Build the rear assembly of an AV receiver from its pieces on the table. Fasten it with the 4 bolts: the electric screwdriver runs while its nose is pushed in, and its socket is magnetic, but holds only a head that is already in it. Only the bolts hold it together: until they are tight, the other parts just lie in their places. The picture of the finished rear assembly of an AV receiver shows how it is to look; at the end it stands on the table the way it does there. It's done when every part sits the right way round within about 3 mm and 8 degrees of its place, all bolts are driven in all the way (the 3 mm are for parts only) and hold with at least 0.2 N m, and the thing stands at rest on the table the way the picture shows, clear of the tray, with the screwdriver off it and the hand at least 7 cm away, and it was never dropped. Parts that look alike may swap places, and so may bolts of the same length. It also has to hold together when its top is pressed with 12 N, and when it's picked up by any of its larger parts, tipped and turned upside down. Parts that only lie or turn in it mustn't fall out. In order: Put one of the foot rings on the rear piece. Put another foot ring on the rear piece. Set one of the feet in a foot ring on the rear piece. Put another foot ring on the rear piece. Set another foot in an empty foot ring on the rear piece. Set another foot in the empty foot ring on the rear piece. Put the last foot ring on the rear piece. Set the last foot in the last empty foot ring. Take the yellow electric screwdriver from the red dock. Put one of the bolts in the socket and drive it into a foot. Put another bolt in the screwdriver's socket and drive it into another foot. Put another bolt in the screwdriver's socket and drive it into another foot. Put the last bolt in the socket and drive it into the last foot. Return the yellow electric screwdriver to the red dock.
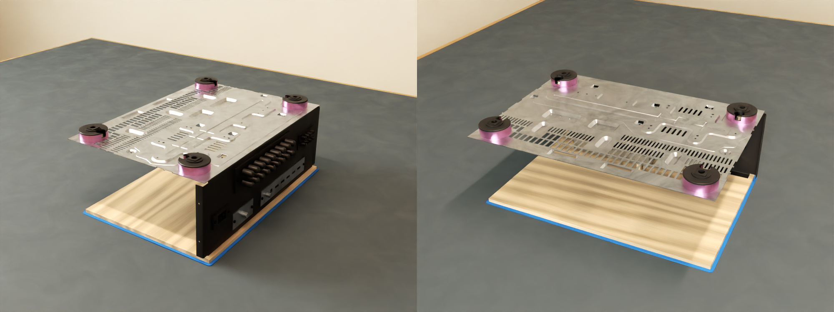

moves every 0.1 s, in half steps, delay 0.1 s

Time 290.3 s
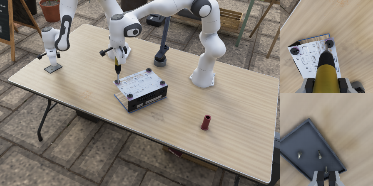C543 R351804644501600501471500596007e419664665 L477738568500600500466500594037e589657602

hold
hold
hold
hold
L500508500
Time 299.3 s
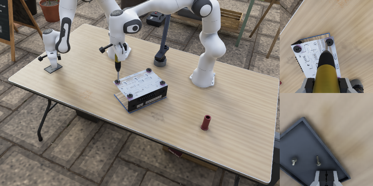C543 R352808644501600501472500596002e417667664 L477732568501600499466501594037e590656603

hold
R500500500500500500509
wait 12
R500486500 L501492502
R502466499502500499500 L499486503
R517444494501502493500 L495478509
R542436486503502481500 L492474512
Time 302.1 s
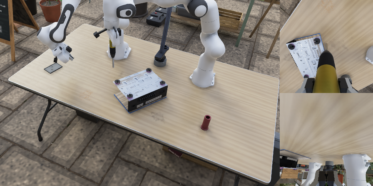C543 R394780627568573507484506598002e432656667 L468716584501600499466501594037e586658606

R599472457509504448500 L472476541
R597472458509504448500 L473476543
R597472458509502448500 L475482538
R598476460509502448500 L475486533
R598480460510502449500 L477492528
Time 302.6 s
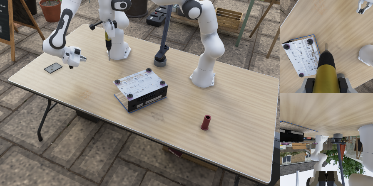C543 R420773617593536510489503599002e427660661 L461710594501600499466501594037e580662608

R598482460509502452500 L482494523
R594480460508502464500 L485496516
R587480460505502478500 L486500513
R573484467501502488500 L487504510
R556490474 L490506507
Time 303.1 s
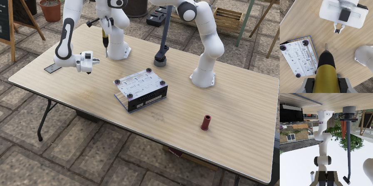C543 R445767606600501510490499600002e425665654 L456709599501600499466501594037e575666609

R537494481 L491506504
R528494485 L492504501501500502500
R518496492
hold
hold
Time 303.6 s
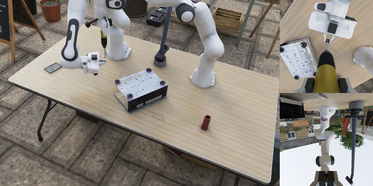C543 R455765602600499509491500600002e429664652 L453711601500600500466501594037e573668609

hold
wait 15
L501504502
L502516504
L502524505
L502520505
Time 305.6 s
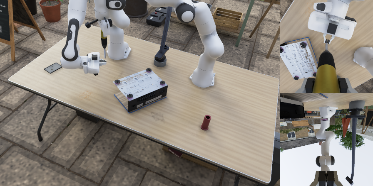C543 R455765602600499509491500600002e429664652 L454714601500600500466501594037e574667609

L502512504
R500498500 L501508502
L501508502
L501506502
R500500500500500500509 L500506500
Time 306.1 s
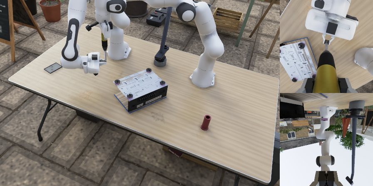C543 R455765602600499509491500600003e429664653 L454717602500600500466500594037e574667609

L500508500
hold
L503502501
L504500500
hold
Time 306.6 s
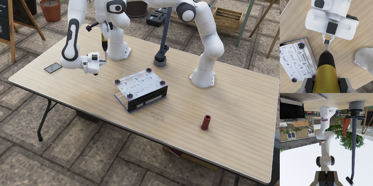C543 R455765602600499509491499600003e429664653 L454718602500600499466501594037e574666609

hold
L503504501
hold
L502502504
L499502503
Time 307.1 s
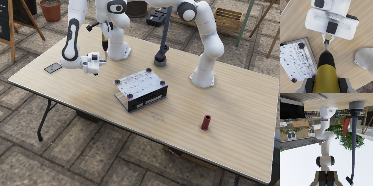C543 R455765602600499509491500600003e429664653 L455718602499600499466500594037e575666609

hold
L497502499
L497502497
L498502496
L500502496
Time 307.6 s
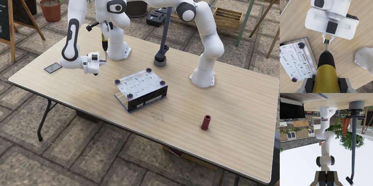C543 R455765602600499509491499600003e429664653 L454718602500600499466501594037e574667609

L503502497
L503502497
L504502498
L504502500
L503500503
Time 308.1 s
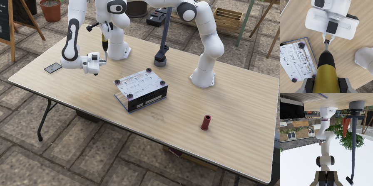C543 R455765602600499509491500600003e429664653 L455718601500600500466500594037e575665609

L500500504
L498500505e493506510
L497500503
L498502501
L499502498
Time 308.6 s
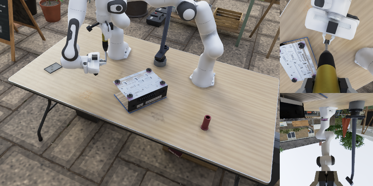C543 R455765602600499509491500600002e429664653 L455718602500600499466501594037e575666611

L501504497
hold
L502506499
L500506500
L499508498
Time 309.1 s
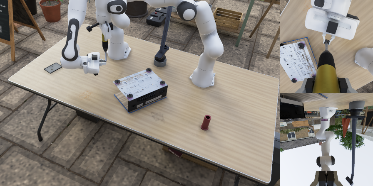C543 R455765602600499509491500600002e429664653 L455719602500600499466501594037e575666610

L499508498
L499510498
hold
L500506500
L500502500
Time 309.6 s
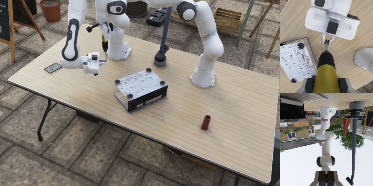C543 R455765602600500509491499600003e429664653 L455719602500600500466500594037e575666610

L501500497
R500498500 L502498499
R500498500
hold
hold
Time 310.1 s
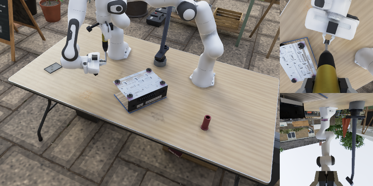C543 R455765602600499509491500600002e429664652 L455718602500600500466500594037e575666610

L500500500
hold
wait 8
R500498500500500500514
R500498500500500500512
hold
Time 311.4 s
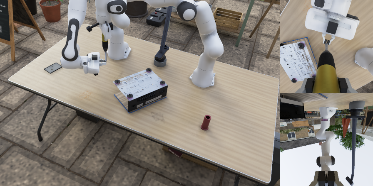C543 R455765602600499509491500600012e429664653 L455718602500600500466500594037e575666610

hold
R491502500 L500490500
R472502497 L502480499
R446502498500500504500 L504474494
R421506505497498512500 L513474481
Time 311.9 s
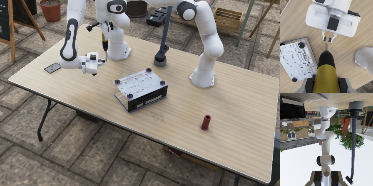C543 R451765601600500509491500600014e428664652 L455717602500600499466501594037e575666610

R402510516491500524500 L524480465
R394514524487498539500 L535486447
R394516528485498549497 L541492435
R393518531484496551509 L543498430
R393522535485496553500 L544504432
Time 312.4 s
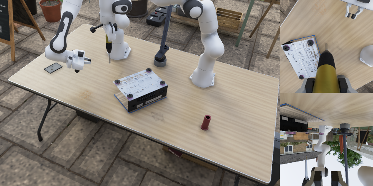C543 R422769607594534509488508599011e428661659 L464714587500600500466500594037e583660607

R394524537485494553497 L544508432
R397524540486492552500 L546508431
R395524541487492554500 L544508432
R394526542487490554500 L546510431
R394530542487490554503 L546514431
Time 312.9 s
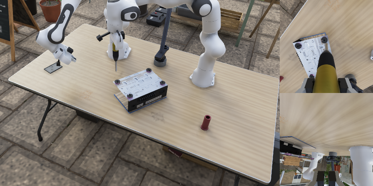C543 R394775618567574507477512596007e433656665 L476717569500600500466500594037e591655603

R395532539489490553500 L547516430
R395534539490490555500 L546518431
R395538541492488554500 L544520432
R395540541492488554500 L541522435
R399544539493488553500 L539524441
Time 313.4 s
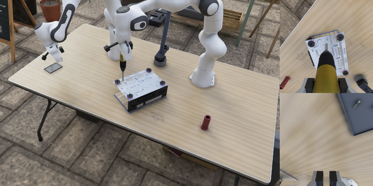C543 R369784627531595504464508593009e433655668 L487722553500600500466500594037e596653601

R406550540495490546500 L534524449
R418554537496492535500 L526522460
R436554533498496521500 L519520469
R455548522 L514518478
R473540514498500505500 L510518484
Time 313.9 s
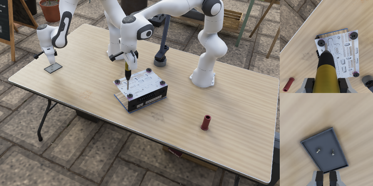C543 R347797637502600502456499590009e421663665 L494729541500600500466500594037e598653598

R486534508e472520502 L507514490
R495526502 L505512496
R498518501 L501506497
hold
R500502500 L500498500
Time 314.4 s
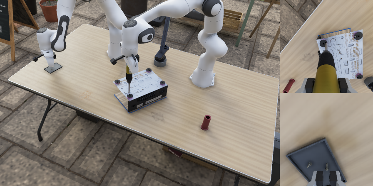C543 R345803638501600501456499590009e417667664 L495732540500600500466500594037e597653598

hold
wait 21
L500500500
L500506500
L500512500
L500512500
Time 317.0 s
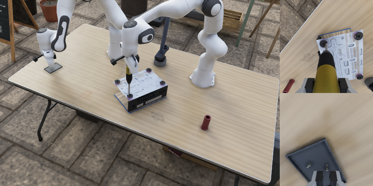C543 R345803638500600501456499590009e416667664 L495734540500600500466500594037e597653598

L500508500
L500504500
L500504500
hold
L500500500
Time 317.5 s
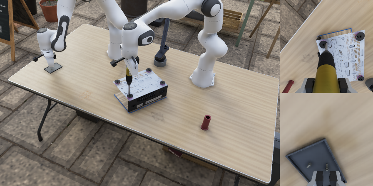C543 R345803638500600501456499590009e416667664 L495736540500600500466500594037e597653597

L501498502
hold
L498498501
L497498499
L499500498
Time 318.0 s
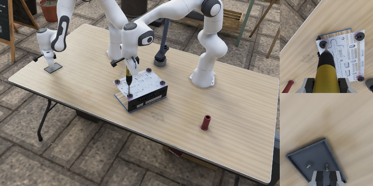C543 R345803638500600501456499590009e416667664 L495736540500600500466500594037e597653597

L501498497
L503498497
L504496498
L505496502
hold
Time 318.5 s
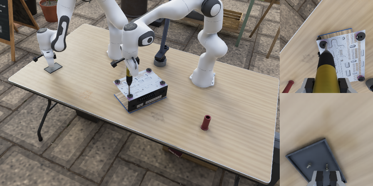C543 R345803638500600501456499590009e416667664 L496736539500600500466500594037e597653597

L500498504
L498500505
L495500504
hold
L498498496
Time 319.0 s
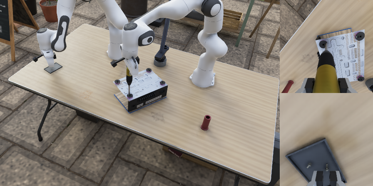C543 R345803638500600501456499590009e416667664 L495736540500600500466500594037e597653597

hold
L501498497
hold
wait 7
L500500500
hold
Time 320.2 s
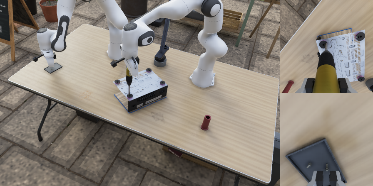C543 R345803638500600501456499590009e416667664 L496736540500600500466500594037e597653597

L500502500
L500502500
L500502500
L500502500
L498502501
hold
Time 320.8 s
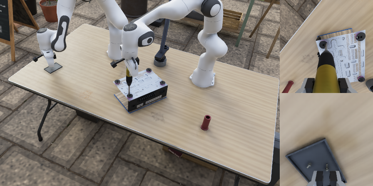C543 R345803638500600501456499590009e416667664 L495737540500600500466500594037e596653597

L499504498
L501504497
L504504498
L504502500
L503502503
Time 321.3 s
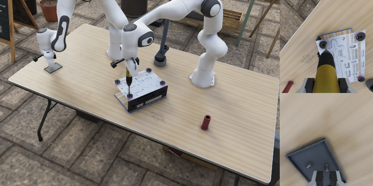C543 R345803638500600501456499590009e416667664 L496737540500600500466500594037e597653597

hold
L502502504
L499502503
L497504503
L496504502
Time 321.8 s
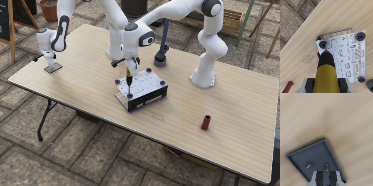C543 R345803638500600501456499590009e416667664 L496737540499600499466501594037e597653598

L496504500
L497502497
L498502496
L502502495
L503502497
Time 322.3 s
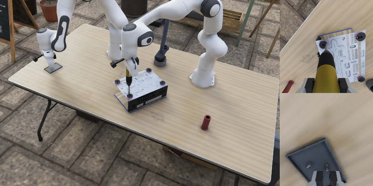C543 R345803638500600501456499590009e416667664 L495737540501600500466500594037e596654597

L503502497
L503500497
hold
hold
hold
